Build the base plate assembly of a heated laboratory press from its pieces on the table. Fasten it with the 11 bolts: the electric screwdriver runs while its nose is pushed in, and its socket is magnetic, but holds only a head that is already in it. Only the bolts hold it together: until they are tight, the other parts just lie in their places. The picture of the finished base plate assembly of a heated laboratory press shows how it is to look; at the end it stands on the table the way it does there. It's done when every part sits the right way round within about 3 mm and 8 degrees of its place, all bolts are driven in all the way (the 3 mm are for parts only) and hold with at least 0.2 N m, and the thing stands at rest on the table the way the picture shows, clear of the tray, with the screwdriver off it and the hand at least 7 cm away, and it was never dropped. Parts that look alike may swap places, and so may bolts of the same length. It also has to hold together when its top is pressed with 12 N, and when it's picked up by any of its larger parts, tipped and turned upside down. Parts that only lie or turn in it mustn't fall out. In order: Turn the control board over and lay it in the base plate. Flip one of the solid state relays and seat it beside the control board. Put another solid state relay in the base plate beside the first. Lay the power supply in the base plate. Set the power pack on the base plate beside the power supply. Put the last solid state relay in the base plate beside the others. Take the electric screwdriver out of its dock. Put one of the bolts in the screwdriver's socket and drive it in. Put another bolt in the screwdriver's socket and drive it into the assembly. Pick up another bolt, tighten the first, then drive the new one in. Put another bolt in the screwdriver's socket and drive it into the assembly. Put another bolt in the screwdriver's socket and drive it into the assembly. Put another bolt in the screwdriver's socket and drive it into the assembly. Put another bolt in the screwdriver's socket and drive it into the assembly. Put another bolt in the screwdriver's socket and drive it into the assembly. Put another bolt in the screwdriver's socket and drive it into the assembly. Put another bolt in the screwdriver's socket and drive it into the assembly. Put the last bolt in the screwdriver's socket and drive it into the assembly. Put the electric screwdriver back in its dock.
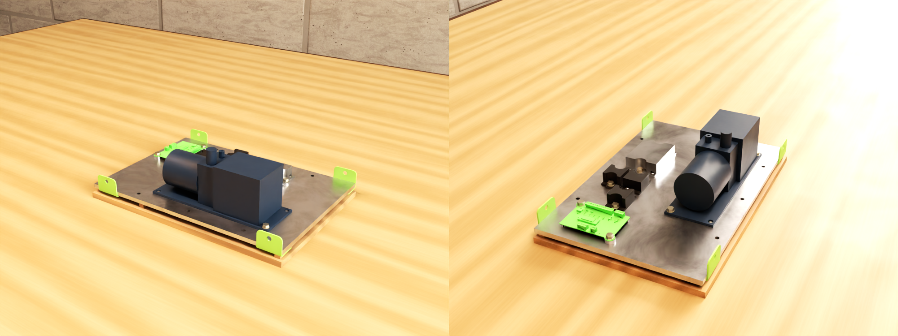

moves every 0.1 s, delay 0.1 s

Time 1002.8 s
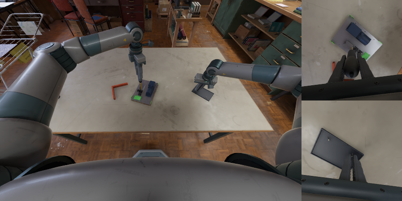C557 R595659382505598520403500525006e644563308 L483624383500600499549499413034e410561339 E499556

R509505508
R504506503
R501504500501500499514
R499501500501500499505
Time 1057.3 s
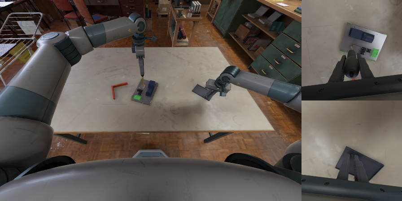C557 R611660368507598519406500535013e657576289 L487620394500600499513499401034e420555342 E499556

R499502499
R499502498
R499499499
hold
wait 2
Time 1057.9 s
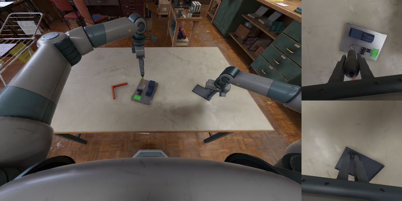C557 R612661368507598519406500535013e657577289 L487620394500600499513499401034e420555342 E499556

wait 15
R499499498
L499499499
R498499498500499500500 L499500499
hold
R499500498500499500497 L499500498
L499500499
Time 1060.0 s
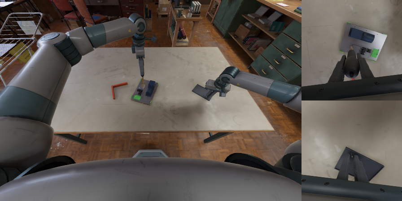C557 R611661368507598519406500534013e657577289 L487621394500600499513499401034e420555342 E499556

hold
R499500499500500500497 L499500499
hold
hold
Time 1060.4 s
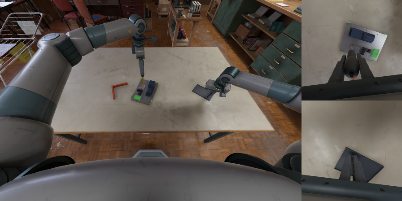C557 R611661368507598519406500534006e657576289 L487621394500600499513499401034e420556342 E499556

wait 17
L499499499
L499499498
L498500498
hold
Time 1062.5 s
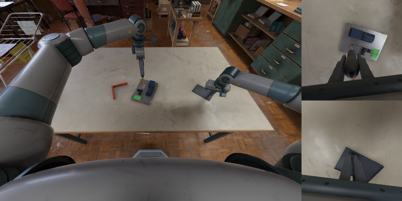C557 R611661368507598519406500534006e657577289 L487622394500600499513499401034e420556342 E499556

hold
L500499499
hold
L500499500
hold
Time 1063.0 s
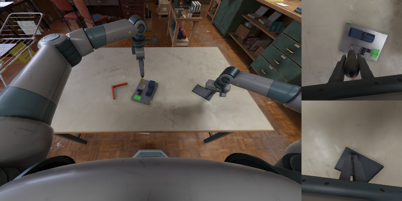C557 R611661368507598519406500534006e657577289 L487622394500600499513499401034e420556342 E499556

L499498498
L499499498
hold
L499499500
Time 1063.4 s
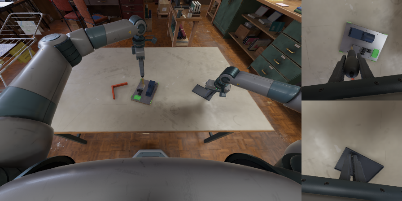C557 R611661368507598519406500534006e657577289 L487622394500600500513500401034e419556342 E499556

hold
hold
hold
hold
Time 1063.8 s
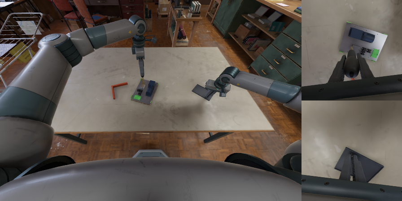C557 R611661368507598519406500534006e657577289 L487622394500600499513499401034e420556342 E499556

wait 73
L499501499
L499502499
L499503499
L499504499
hold
hold
L499503499
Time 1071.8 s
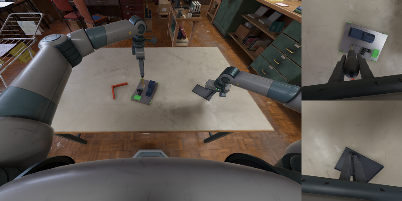C557 R610660367507598519406500534006e656575288 L486621394500600499513499401034e418555342 E499556

L499504499
hold
hold
hold
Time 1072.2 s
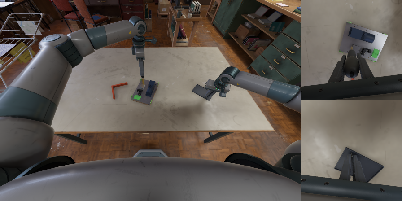C557 R610660367507598519406500534006e656575288 L486621394500600499513499401034e419555342 E499556

L499504499
hold
hold
hold
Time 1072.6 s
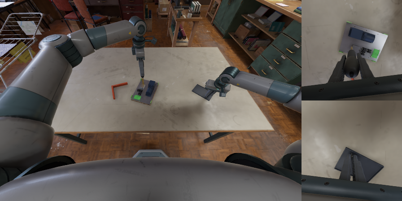C557 R610660367507598519406500534006e656575288 L486622394500600499513499401034e419555342 E499556

L499504499
hold
hold
hold
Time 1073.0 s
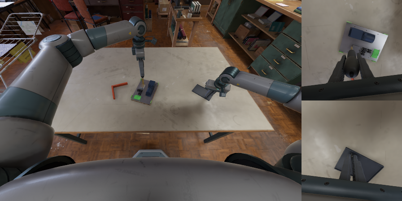C557 R610660367507598519406500534006e656575288 L486622394500600499513499401034e419555342 E499556

L499504499
hold
hold
L499504499
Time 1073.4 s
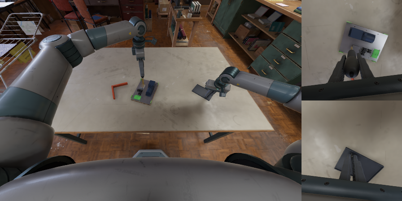C557 R610660367507598519406500534006e656575288 L486622394500600499513499401034e419556342 E499556

hold
hold
L499504499
hold
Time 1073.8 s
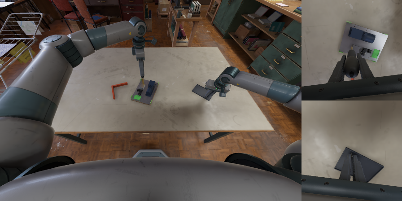C557 R610660367507598519406500534006e656575288 L486622394500600499513499401034e419556342 E499556

hold
L499504499
hold
hold
